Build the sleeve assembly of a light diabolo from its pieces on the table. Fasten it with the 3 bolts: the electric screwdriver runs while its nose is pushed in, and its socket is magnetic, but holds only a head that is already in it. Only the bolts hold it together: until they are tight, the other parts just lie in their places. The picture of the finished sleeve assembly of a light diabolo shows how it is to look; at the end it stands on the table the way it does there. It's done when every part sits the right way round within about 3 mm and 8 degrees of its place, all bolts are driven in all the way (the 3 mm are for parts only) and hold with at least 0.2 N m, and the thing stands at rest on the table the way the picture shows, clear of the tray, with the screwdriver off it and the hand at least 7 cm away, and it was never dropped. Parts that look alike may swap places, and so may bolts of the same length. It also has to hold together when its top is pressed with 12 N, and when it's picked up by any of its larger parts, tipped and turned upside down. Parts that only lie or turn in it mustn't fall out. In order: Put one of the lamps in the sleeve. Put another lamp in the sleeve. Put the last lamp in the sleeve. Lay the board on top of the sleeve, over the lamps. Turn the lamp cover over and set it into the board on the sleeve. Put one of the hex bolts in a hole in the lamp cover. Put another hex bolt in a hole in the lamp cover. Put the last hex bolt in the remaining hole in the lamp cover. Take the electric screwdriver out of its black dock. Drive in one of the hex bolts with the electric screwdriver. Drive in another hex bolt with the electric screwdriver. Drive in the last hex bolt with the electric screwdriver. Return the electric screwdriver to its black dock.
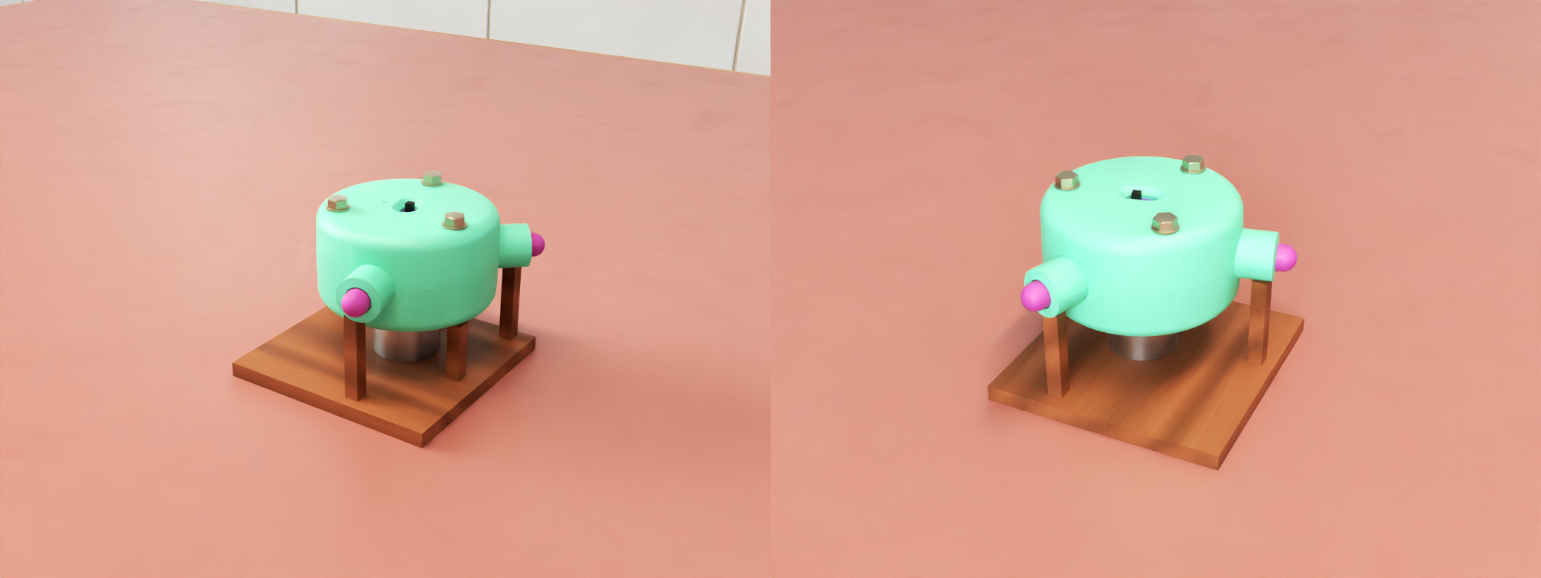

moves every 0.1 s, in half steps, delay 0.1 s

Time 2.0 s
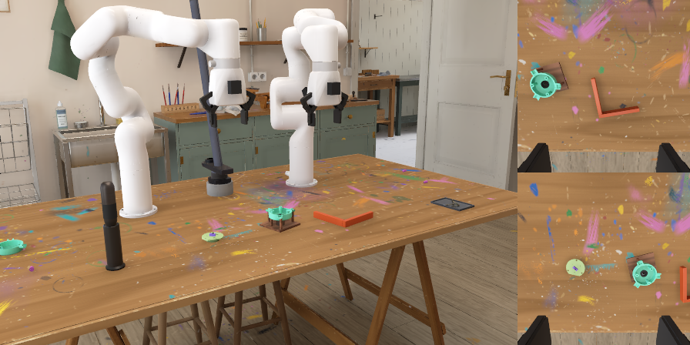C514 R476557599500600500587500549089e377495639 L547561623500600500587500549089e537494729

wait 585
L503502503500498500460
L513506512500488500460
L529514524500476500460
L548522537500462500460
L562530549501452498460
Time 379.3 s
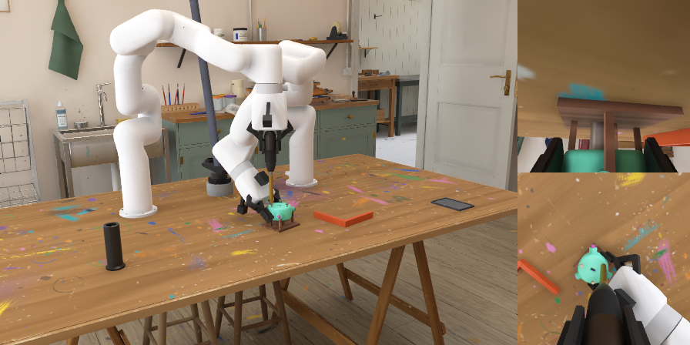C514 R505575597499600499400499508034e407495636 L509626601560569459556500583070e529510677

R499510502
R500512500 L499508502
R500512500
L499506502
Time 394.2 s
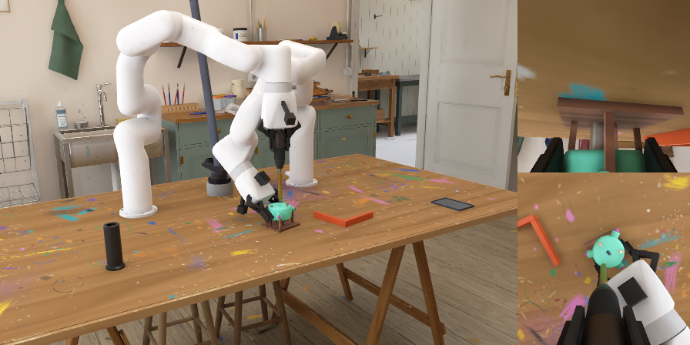C514 R512575606500600499405499470034e410496636 L509626601560569459556500583070e529510677

R500512500
R500514500
hold
hold
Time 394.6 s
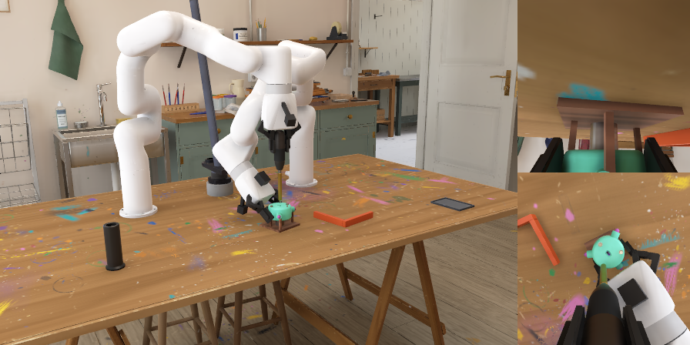C514 R512576606499600500405499470034e411496636 L509626601560569459556500583070e529510677

R498512499
L499508502
hold
hold
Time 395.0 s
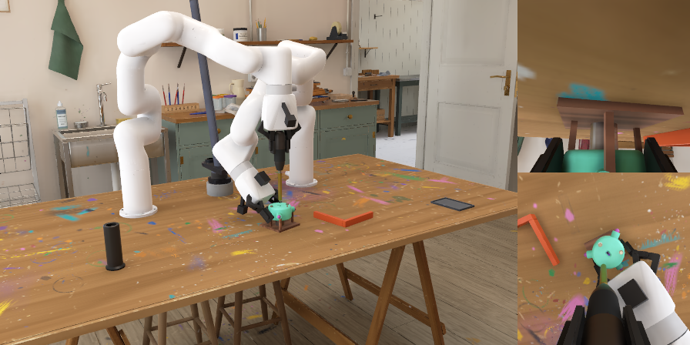C514 R512576606499600500405499469034e411496636 L509626601560569459556500583070e529510677

L501506502
R498512499
hold
hold
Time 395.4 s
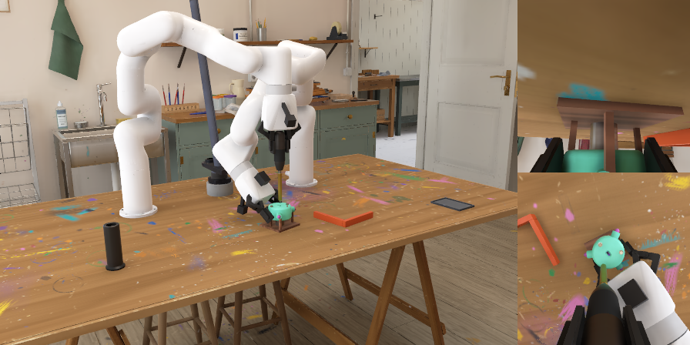C514 R512576606499600500405499469034e411496636 L509626601560569459556500583070e529510677

L499508502
R500512500
hold
R500510500
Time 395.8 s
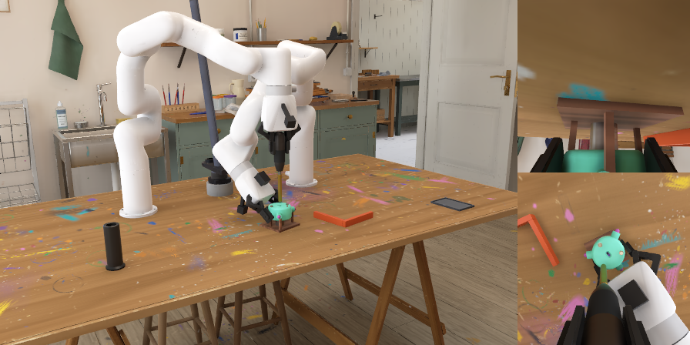C514 R512577606500600500405499470034e411496636 L509626601560569459556500583070e529510677

hold
hold
R498510499 L499506502
R498512499
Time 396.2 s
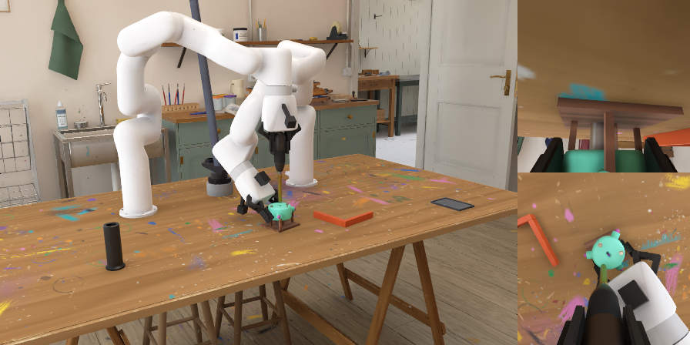C514 R512577606499600500405499470034e411496636 L509626601560569459556500583070e529510677

hold
hold
hold
hold
